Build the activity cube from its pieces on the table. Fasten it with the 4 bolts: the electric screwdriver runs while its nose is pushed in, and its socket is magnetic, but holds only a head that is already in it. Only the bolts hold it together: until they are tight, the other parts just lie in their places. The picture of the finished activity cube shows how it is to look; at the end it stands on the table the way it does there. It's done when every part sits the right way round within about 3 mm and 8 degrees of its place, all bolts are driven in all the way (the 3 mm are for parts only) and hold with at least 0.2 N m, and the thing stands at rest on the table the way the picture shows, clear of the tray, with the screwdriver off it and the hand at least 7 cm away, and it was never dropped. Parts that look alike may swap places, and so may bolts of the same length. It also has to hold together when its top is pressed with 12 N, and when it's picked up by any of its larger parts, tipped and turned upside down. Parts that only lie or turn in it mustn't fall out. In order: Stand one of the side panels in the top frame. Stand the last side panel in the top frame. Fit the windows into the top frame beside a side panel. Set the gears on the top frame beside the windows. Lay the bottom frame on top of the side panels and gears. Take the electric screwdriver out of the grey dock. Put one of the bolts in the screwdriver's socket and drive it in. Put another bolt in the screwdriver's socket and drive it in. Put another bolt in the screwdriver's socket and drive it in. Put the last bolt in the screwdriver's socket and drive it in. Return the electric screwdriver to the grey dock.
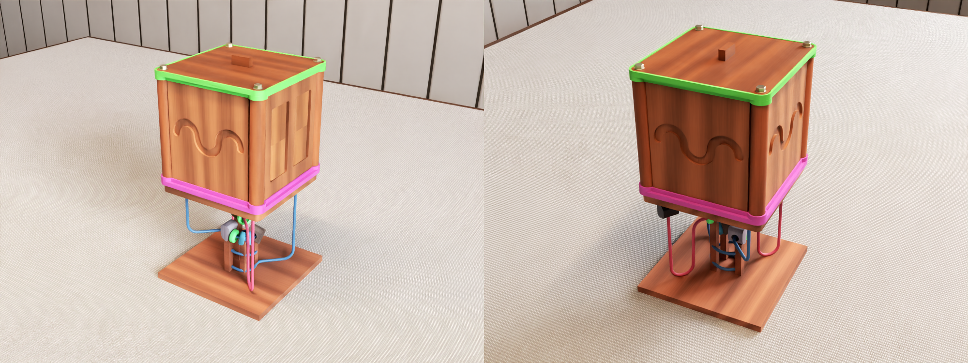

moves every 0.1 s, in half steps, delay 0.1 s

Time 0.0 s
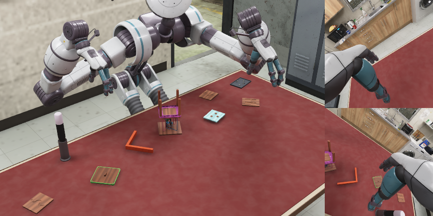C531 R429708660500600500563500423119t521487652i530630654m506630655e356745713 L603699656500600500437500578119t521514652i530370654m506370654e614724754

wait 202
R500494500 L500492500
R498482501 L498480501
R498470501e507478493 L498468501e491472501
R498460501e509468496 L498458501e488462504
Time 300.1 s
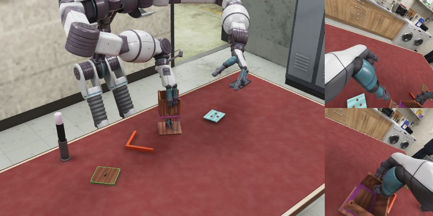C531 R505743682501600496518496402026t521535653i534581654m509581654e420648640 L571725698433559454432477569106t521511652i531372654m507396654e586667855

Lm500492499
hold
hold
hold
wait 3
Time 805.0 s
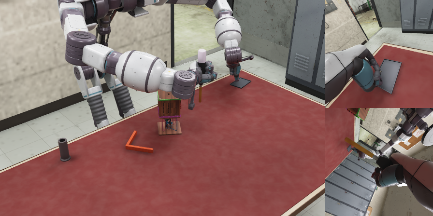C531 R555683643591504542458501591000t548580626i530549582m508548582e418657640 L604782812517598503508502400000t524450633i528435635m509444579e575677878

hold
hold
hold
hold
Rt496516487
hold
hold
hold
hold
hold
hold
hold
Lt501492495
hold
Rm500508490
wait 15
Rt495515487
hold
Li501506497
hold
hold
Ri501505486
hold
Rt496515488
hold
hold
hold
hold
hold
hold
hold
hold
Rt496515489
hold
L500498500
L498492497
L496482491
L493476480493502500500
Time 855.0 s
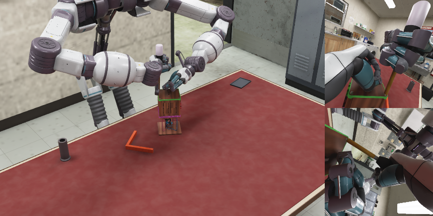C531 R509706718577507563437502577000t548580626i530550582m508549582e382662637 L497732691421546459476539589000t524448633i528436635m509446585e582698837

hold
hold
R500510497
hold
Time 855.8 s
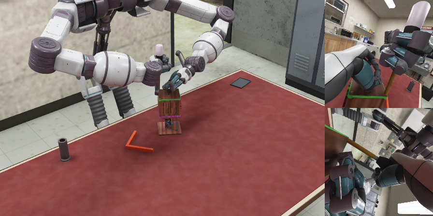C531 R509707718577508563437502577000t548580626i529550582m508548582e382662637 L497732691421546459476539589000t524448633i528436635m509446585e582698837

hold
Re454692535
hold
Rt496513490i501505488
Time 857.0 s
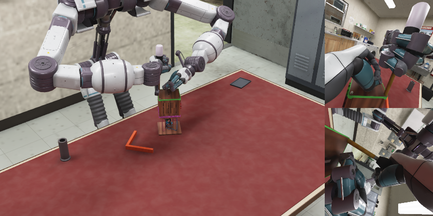C531 R509707718577508563437502577000t548580625i529550582m507548582e377685641 L497732691421546459476539589000t524448633i528436635m509446585e582698837

hold
R500508497
hold
hold
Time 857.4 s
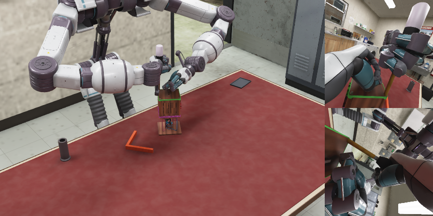C531 R509707718577508563437502577000t548580626i529550582m507548582e377685641 L497732691421546459476539589000t524448633i528436635m509446585e582698837

R503510498
R503510498i502505487
Rm501508490
Rt495513490
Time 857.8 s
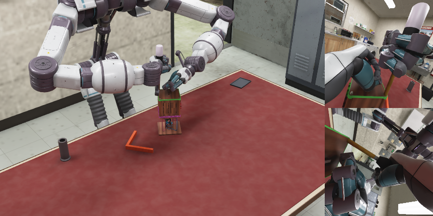C531 R509707718577508563436502577000t548580626i529550582m507549582e377685641 L497732691421546459476539589000t524448633i528436635m509446585e582698837

hold
hold
hold
hold
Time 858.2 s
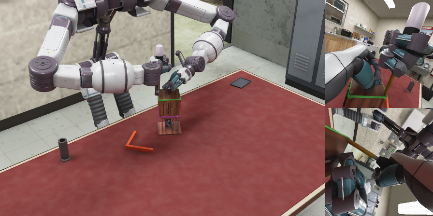C531 R509707718577508563437502577000t548580626i530550582m508549582e377685641 L497732691421546459476539589000t524448633i528436635m509446585e582698837

Rm500508490
Re489596533
hold
hold
hold
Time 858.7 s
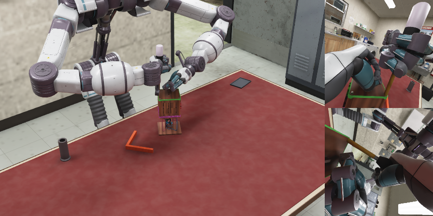C531 R509707718577509563436502577000t548580626i530550582m508549582e376693643 L497732691421546459476539589000t524448633i528436635m509446585e581698837

hold
Rt495513489
hold
R500510497 L500504497
R498506497 L501506494
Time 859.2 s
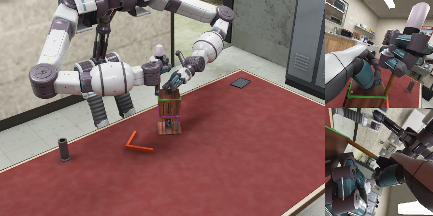C531 R509707718577508563437502577000t548580625i530550582m508549582e376695644 L497732691421546459476539589000t524448633i528436635m509446585e581698837

R498504497 L502508496
R496500498 L500508497
R496498498504498495500t495512490 L500508500
R494498499 L500508500
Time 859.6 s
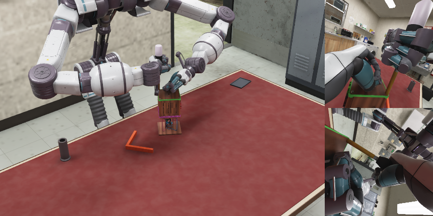C531 R508707718577507563436502577000t548580625i530550582m508549582e375695644 L497734690421546459476539589000t524448633i528436635m509446585e581698837

R496500498 L500508500
L499506498
Rt495512491 L499504498
L500506500
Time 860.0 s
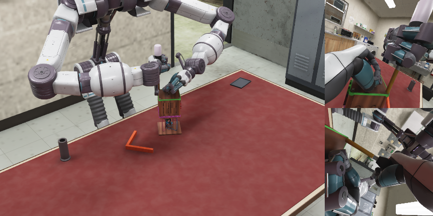C531 R508706718577505564436503577000t548580625i530550582m508549582e374695644 L497735690421546459476539589000t524448633i528436635m509446585e581699836

L500506500
L500506500
Li501506497
Ri501505487
hold
Li500505497
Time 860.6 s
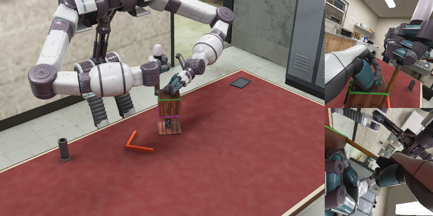C531 R507706718577505564436503577000t548580625i530550582m508549582e374695644 L497736690421546459476539589000t524448633i529436635m509446585e581699836

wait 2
R500502500 Li501506497
R500500500 Lt502492496
R500498500t496512492m500508491 Lt502493496
R502496499
R500492497 Lt502494497i501505498
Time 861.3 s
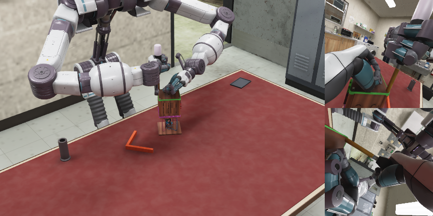C531 R507706718577505564436503577000t548580625i530550582m508549582e374695644 L497735690421546459476538589000t523448633i528436635m509446585e581699836

R499486498
R500482500
R501484502 Lt501496498i500503499m500500501
R500486500 L500500500t501497498i500502499m500500502
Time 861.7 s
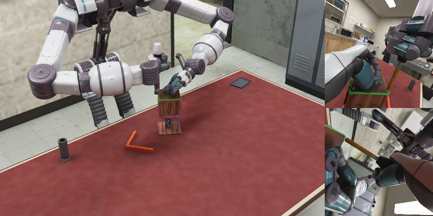C531 R507703717577504564436503577000t548580626i530550582m508549582e374695644 L497735690421546459476538589000t524448633i528436635m509446585e581699836

R500488500t495512490 L500496500m500500503
R502490499 L500490500
R500492500 L499486498t502495497i501503498
L500488500i501504498
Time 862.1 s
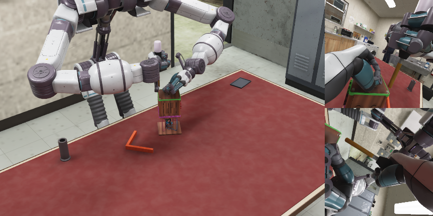C531 R508701717577504564436503577000t548580626i530550582m508549582e374694644 L497734690421546459476538589000t523449633i528436635m509446587e581699837

L498496501t502494497m500500499
Lt502493496i501505497m500500498
hold
hold
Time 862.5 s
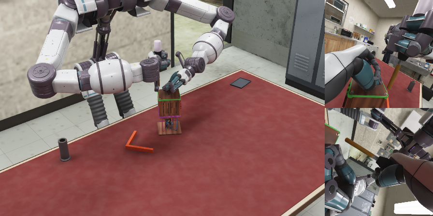C531 R507700718577504564436503577000t548580625i530550582m508549582e374694644 L497733690421546459476539589000t524449633i528436635m509446587e581698837

Lm500500499
R500500500 L500500500
hold
Rm499508490
hold
hold
Rm500508490
hold
hold
Rt496512491
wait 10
Rm501508490
hold
hold
Rm500508490
hold
hold
hold
hold
hold
hold
L500496500
Rt495512492 L500492500
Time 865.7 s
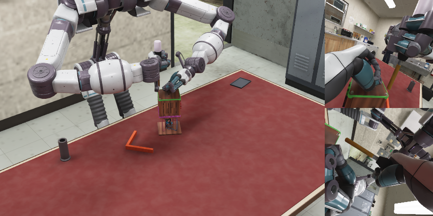C531 R508700717577504564436503577000t548580625i530550582m508549582e374694644 L497733690421546459476539589000t524448633i529436635m509446585e581698837

L500488500
Ri502505488 L501484502t501494497i500504498
L506476505t499505503i498494503m500500502
L517468513t498521508i496478508m500500506
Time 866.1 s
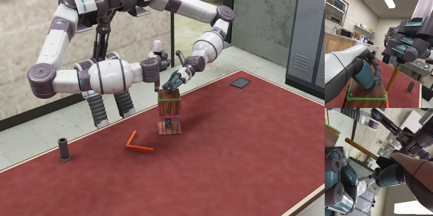C531 R508700717577504564436503577000t548580626i530550582m508549582e374694644 L497731690421546459476539589000t524449633i529436635m509446585e582697837

L530464525498494504500t497530509i495473509m500500507
Rt495512490 L542464534497490507500t498526507i496472507
Rm499508490 L546468541497486507500t498517503
R498496501 L549466541496486508500
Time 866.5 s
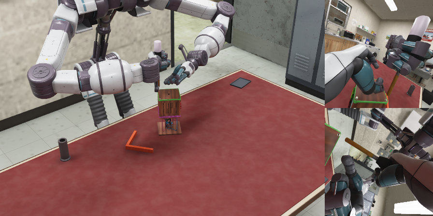C531 R508701717577504564436502577000t548580626i530550582m508549582e374694644 L503724695422544455471539588026t521474642i524410644m509446592e582693845

R495492496 L549474541497486510500
R487484489498502501500 L550474538497486507500t500501500
R472482478498504501500t496512491m500508490e462478498 L548476539497486507500t502500500
R454482467498508501500 L546474541496486505500
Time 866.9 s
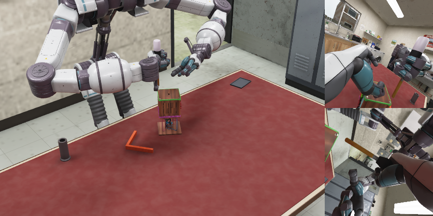C531 R506699717577504564436503577000t548580625i530550582m507549582e373693644 L514717703425539447460538583038t520482643i523402645m509446592e578692861

R436488452498510501500 L549474541498486504500
R423496444498512501500e397470515 L549476541498486504500
R420500440501512502500i501505487 L550476538498486504500
R420504440501512502500 L550478538500488503500
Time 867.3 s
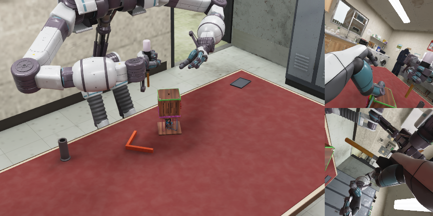C531 R494697707582505557442503582000t548580626i530550582m507549582e355688646 L525711711430536439451538578038t522482643i523402645m509446592e573689875

R420508440498512501500 L552478539498488501500
R420512440498510501500e407460532 L554478540497488500500
R420514440498510501500 L552482541499490498500
R421512438498510501500 L551480540499492498500
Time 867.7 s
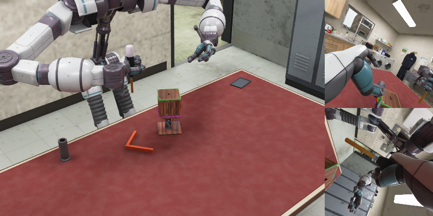C531 R477698694587504550450503587000t548580626i530550582m507549582e334681653 L537707719435535432444538573038t522482643i523402645m509446592e569681886

R420516440498510501500 L551482540500492497500
R420516440500510500500 L554484540500492497500
R421518438500512503500 L555486539501496494500
R422518440500512503500 L555488539501498494500
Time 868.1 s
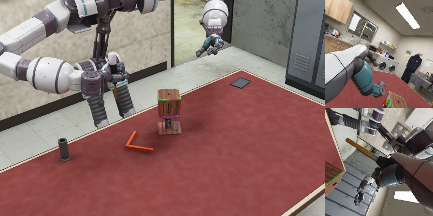C531 R458702680591504541458503591000t548580626i530550582m507549582e314670663 L549702728441536428440540570038t522482643i523402645m509446592e568658892

R422520440498510501500 L555490539503502493500
R422522440498510501500 L557492538504506492500
R422524440500510503500m501507490 L557496535503510490500
R424524439500510503500t495512491 L558500532503516490500
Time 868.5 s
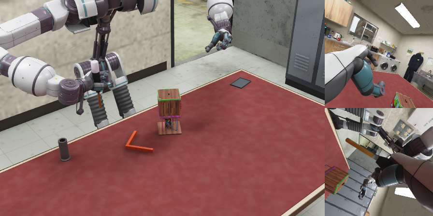C531 R443706669594504535465503594000t548580626i530550582m507549582e307664669 L560701735442541430443542571038t522482643i523402645m509446592e567645893

R425526440498512501500 L548506525505520494500e510472480
R425528440498512501500 L539510516505524496500
R424530442500510503500 L526514509503526498500
R429532445500510503500 L521518505504522499500e513546488
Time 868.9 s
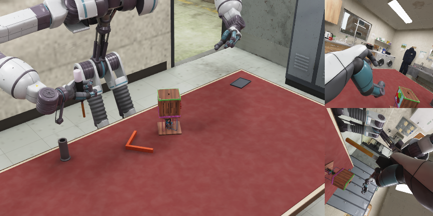C531 R426711656596504526473503596000t548580626i530550582m508549582e300657675 L570701741435545439456543579038t522482643i523402645m509446592e569639890

R445526458500508503500 L514512502503516500500e511532487
R460520472500506503500 L508508501501512502500
R469514478498506501500 L504504499501512502500e516488474
R468514476498506501500m500507489 L504504499501510502500e518470467
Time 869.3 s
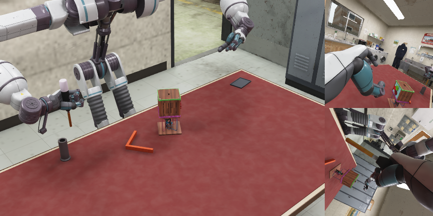C531 R414717647598505521479503598000t548580626i530550582m508549582e298656677 L573705742428547449466541585038t522482643i523402645m509446592e571647887

R468526476501504502500 L503512498501510502500
R467530472501504502500 L503510493501514502500e525462450
R472536478500504503500 L500518493502512503500e526462447
R482524486 L499512491501508502500
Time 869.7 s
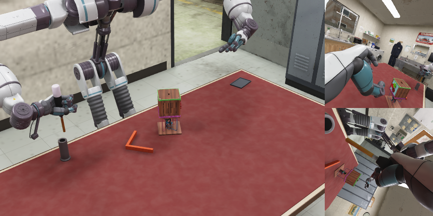C531 R407722642598504518482502598000t548580626i530550582m508549582e298656677 L573706742423546456473540588038t522482643i523402645m509446592e575640879

R493518497 Le510482476
L500508503
hold
hold
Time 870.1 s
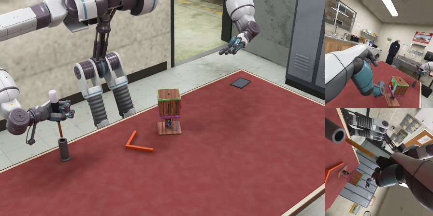C531 R405725639599504516484503599000t548580626i530550582m508549582e299657676 L573708740421546459476539589038t522482643i523402645m509446592e578636873

hold
hold
hold
hold
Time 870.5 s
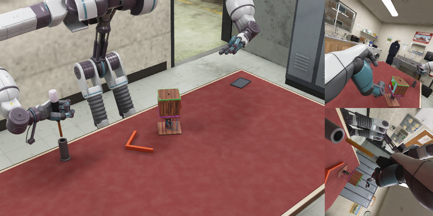C531 R405725640599504516484503599000t548580626i530550582m508549582e299656676 L573708741421546459476539589038t522482643i523402645m509446592e578636873

R500498500
R500498500501500502500
hold
R500500500
hold
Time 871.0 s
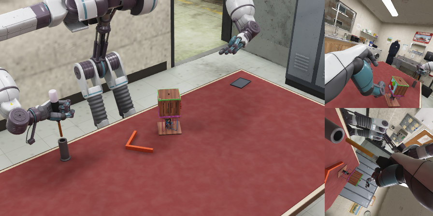C531 R405725640599504516484502599000t548580626i530550582m508549582e299657676 L573708741421546459476539589038t522482643i523402645m509446592e578636873

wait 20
Rm500507488
hold
hold
hold
hold
Rt496511491
hold
Ri500505487m500507489
hold
Rt496511492
hold
Ri501505487
Rm501507489
hold
hold
hold
hold
hold
hold
Rt496511493i501505487
hold
hold
Rm500507489
hold
R502504499i502505487
R502508499
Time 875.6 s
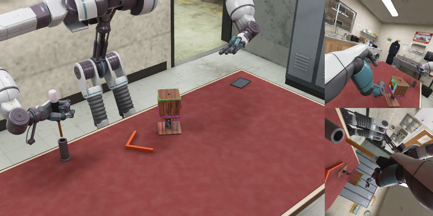C531 R405725640599504516484502599000t548580626i529550582m508549582e299657676 L573708741421546459476539589038t522482643i523402645m509446592e578636873

R502518496498500504500t495511491
R502526496
R500538497
R499546498
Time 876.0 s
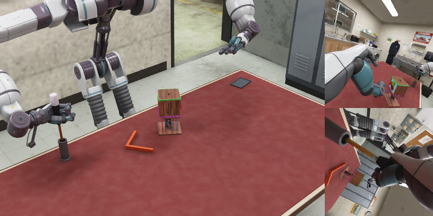C531 R405730639599505516484503599000t548580626i530550582m508549582e300659675 L573708741421546459476539589038t522482643i523402645m509446592e578636873

R500550500
R500552500
R501550502
R500548500
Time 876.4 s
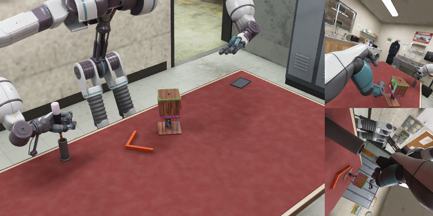C531 R405741639599505516484503599000t548580626i530550582m508549582e303664673 L573708741421546459476539589038t522482643i523402645m509446592e578636873

R501540502i501505487
R500532500
R501520502
R500510500
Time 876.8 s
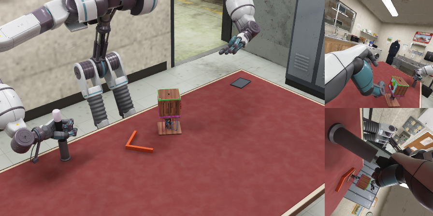C531 R405749639599505516483503599000t548580626i530550582m508549582e306670671 L573708741421546459476539589038t522482643i523402645m509446592e578636873

R500502500
hold
Rm500507490
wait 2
R500502500
R500504500
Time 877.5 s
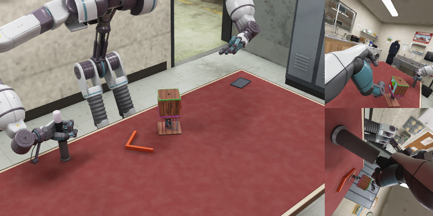C531 R405750639599505516484503599000t548580626i530550582m507549582e306670671 L573708741421546459476539589038t522482643i523402645m509446592e578636873

R500508500
R500508500
R500498500
hold
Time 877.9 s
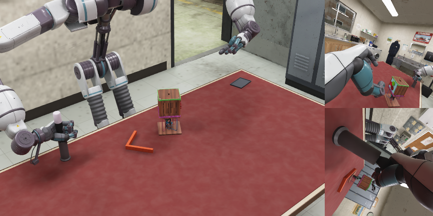C531 R405751639599506516484503599000t548580626i530550582m507549582e307671670 L573708741421546459476539589038t522482643i523402645m509446592e578636873

R500498500
Rm501507489
hold
Rt496511492
hold
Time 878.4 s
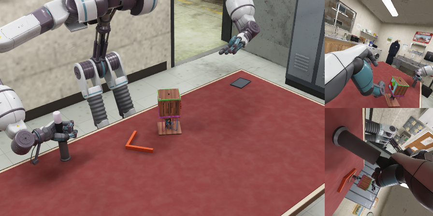C531 R405751639599505516484503599000t548580626i530550582m508549582e306671670 L573708741421546459476539589038t522482643i523402645m509446592e578636873

R500500500500500500500t499499502i500500501m500500499
Rt498487512i500495523m500499507
Rt495457527i501512557m499511543
Rt483437527i502554572m499546566
Rt478434514i503577552m497571560
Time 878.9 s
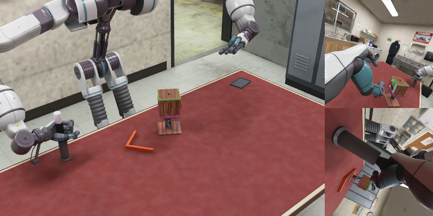C531 R405751639599505516484503599000t548562640i529545604m509548595e306671671 L573708741421546459476539589038t522482643i523402645m509446592e578636873

Rt484446501i500569515m498569531
Rt487468496i498532498m501541507
Ri498510498m500519500
Rt494494498i499504499
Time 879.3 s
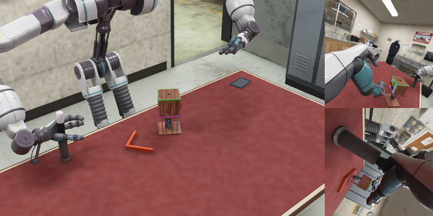C531 R405751639599505516484503599112t527492654i531625655m506623655e306671670 L573708741421546459476539589038t522482643i523402645m509446592e578636873

Rt498498499i500503499
R492500499
R478498496
R453496492
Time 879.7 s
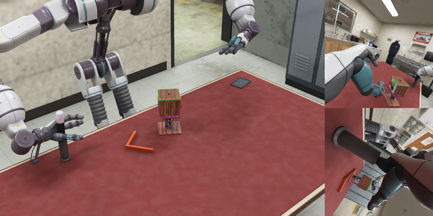C531 R405751639599505516484503599119t522487652i530629654m505630655e306671671 L573708741421546459476539589038t522482643i523402645m509446592e578636873

R427496488
R415496485
R415496485
R415496485
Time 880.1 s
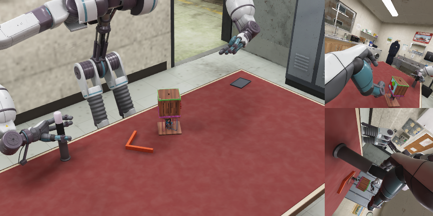C531 R391750637599505516484503599119t521486652i530629654m505630655e304667673 L573708741421546459476539589038t522482643i523402645m509446592e578636873

R418496485
R435498488
R458500493
R480500497
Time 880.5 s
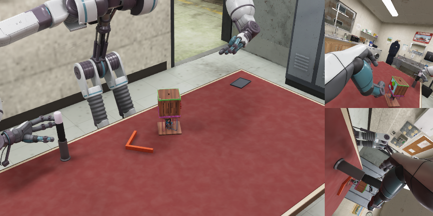C531 R374749634599505516484503599119t521486652i530629654m505630655e302665674 L573708741421546459476539589038t522482643i523402645m509446592e578636873

hold
hold
R500500500
hold
